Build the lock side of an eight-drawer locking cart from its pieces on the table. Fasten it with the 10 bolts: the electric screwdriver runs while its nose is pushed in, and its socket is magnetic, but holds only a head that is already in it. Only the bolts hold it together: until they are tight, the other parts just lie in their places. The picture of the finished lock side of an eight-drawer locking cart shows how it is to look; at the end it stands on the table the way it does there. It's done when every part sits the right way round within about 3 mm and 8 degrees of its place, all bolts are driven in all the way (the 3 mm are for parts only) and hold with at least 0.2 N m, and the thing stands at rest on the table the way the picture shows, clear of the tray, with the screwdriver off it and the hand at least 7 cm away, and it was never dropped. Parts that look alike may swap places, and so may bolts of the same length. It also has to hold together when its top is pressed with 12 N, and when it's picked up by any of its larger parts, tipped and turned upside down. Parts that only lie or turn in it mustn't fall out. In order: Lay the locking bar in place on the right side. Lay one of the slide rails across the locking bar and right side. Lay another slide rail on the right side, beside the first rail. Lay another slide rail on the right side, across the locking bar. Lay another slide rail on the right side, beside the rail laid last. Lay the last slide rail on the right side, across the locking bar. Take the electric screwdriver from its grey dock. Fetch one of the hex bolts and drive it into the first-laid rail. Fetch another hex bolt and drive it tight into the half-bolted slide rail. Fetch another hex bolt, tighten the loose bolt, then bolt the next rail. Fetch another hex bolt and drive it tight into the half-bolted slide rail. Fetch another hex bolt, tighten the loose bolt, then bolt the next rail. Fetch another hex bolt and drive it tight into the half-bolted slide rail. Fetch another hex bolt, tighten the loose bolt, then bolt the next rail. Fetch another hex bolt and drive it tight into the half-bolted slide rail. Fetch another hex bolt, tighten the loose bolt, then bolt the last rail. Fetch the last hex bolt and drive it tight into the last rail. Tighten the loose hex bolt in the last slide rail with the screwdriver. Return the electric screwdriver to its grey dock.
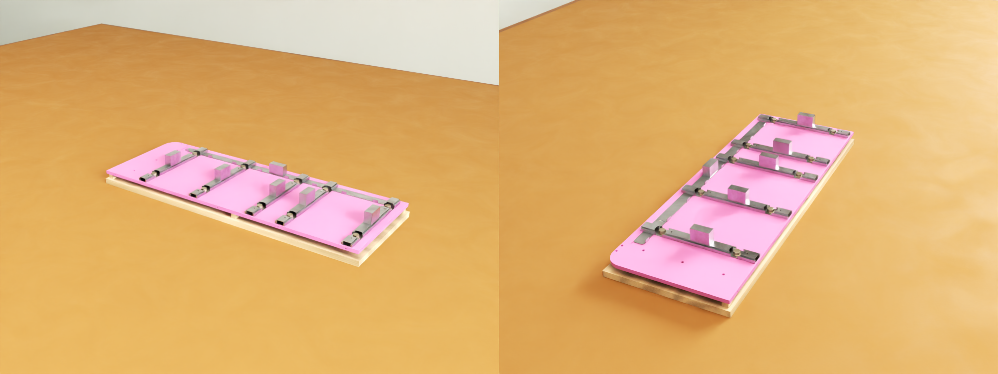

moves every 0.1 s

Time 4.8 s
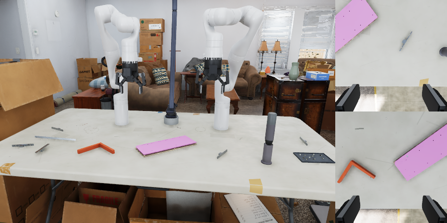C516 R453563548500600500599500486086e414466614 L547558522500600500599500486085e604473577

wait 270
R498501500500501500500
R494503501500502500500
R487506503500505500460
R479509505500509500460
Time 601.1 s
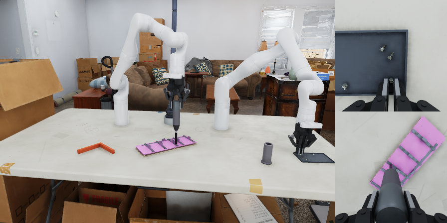C516 R511580549500600501408500539037e465477609 L661632525499600500400499508006e656498583

hold
hold
L501499499
L501498498
L501499497
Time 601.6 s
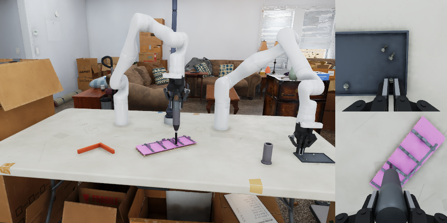C516 R511580549500600501408500539037e465477609 L661632525499600500400499508006e656498583

L500502498
hold
L500501499500500500505
hold
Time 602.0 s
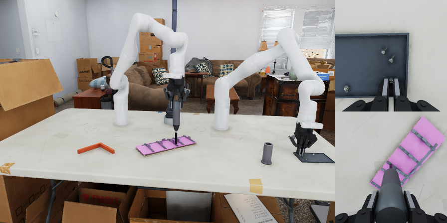C516 R511580549500600501408500539037e465477609 L661632524499600500400499508006e656499582

hold
hold
hold
L500501503
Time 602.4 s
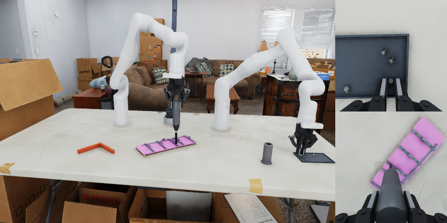C516 R511580549500600501408500539037e465477609 L661632524499600500400499508011e656499582

L500501505
L500502505
L500502503
hold
hold
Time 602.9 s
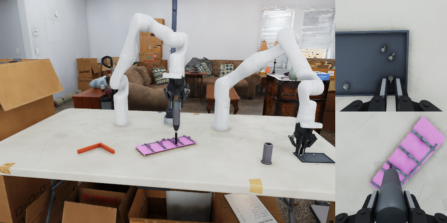C516 R511580549500600501408500539037e465477609 L661632525499600500400499508011e656498583

hold
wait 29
R500499500 L500502502
hold
R500500500
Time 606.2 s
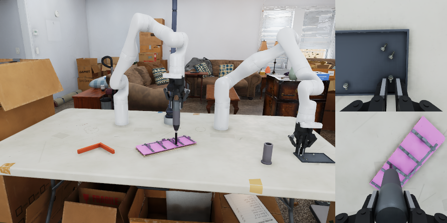C516 R511580549500600501408500539037e465477609 L661632525499600500400499508011e656498583

L500502502500500500494
R500501500 L500502502500500500494
L500502501500500500494
R500500500 L500502500500500500494
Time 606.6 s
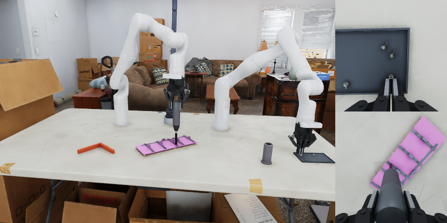C516 R511580549500600501408500539037e465477609 L661632526500600499400500508002e656498583

hold
hold
hold
hold
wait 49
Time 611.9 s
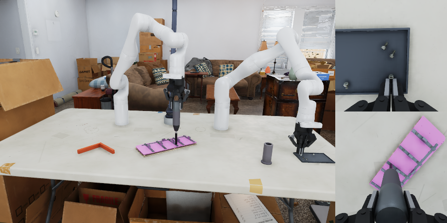C516 R511580549500600501408500539037e465477609 L661632526500600499400500508002e656498583

hold
L499501500
R500501500 L499498500
R500503500 L499492500
R500504500 L495483499500502501500
R500505500 L489475501501504502500
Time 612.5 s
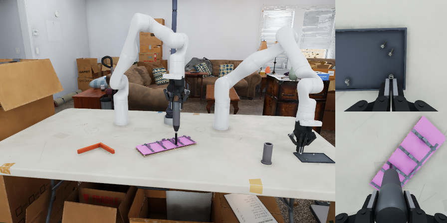C516 R511581549500600501408500539037e465477609 L661629526499600499400499509002e655496584

R500506500 L476476505502509505500e497491511
R499506501 L464480507503515507500
L454487509503519509500
L448492509502521510500
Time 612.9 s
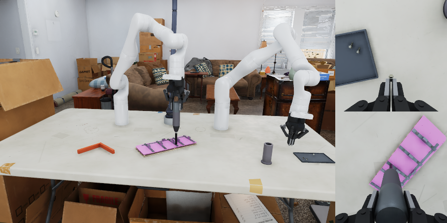C516 R511581549500600501408500539037e465477609 L649621528493600503403492525002e653493588

R500505500 L447495509501521512500e508507502
L447495509501521512500
L447496510500521512500
R500505501 L446498510499522513500e511513496
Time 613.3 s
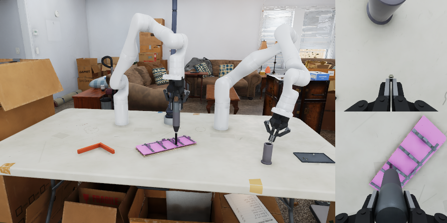C516 R511581549500600501408500539037e465477609 L627618532479597509418478552002e655495588

L446498512499521513500
L446498512498520513500
L445498511497520513500e512519491
L446499510496520514500
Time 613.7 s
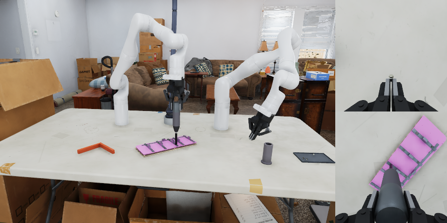C516 R511581549500600500408500539037e465477609 L602617537464592515446466577002e659501585

L447500511496520514500
L447501513495519514500
R500505500 L447502514494518514500
L447502514493518515500
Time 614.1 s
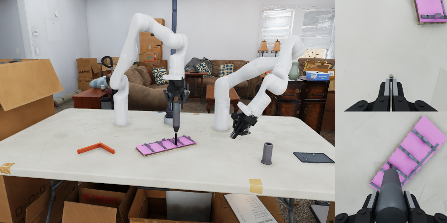C516 R511581549500600500408500539037e465477609 L579618543452585521477465591002e663510578

L447502514493517515500
L448501514493517515500e506535477
L448501515492516515500
L448501515491515515500
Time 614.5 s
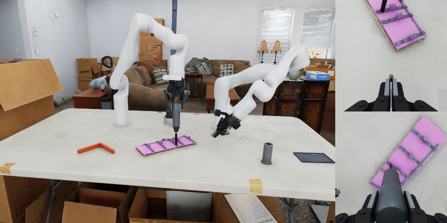C516 R511582549500600501408500539037e465477609 L557618549441576526507472596002e664524568

R500505500 L450501515491515515500
L452501514491514514500
L456502514491512513500e492536475
L459504513492510512500
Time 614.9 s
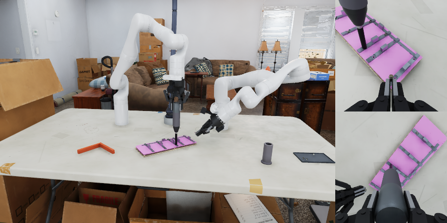C516 R511582549500600501408500539037e465478608 L537619556432567531531489594002e661538556

L466507512494507510500
L471510510495505507500
L479514508497502504500
L486516506
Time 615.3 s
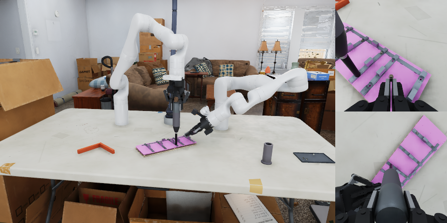C516 R511582549500600501408500539037e465478608 L525622560428561532540499592002e656548548

L493515504
L496512502
L499509500
L500507499
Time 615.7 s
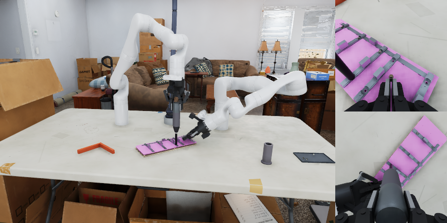C516 R511582549500600501408500538037e465478608 L522628562427561532540499592002e653551545

L500505500
hold
hold
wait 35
R500502500
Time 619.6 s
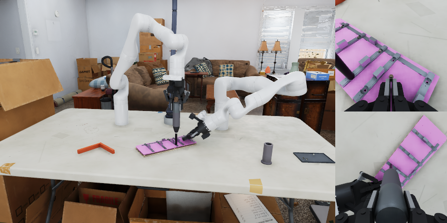C516 R511582549500600501408500539037e465478608 L522628562427561532540500592002e653551545

R500498500
R500494500
R499490501
R498484503
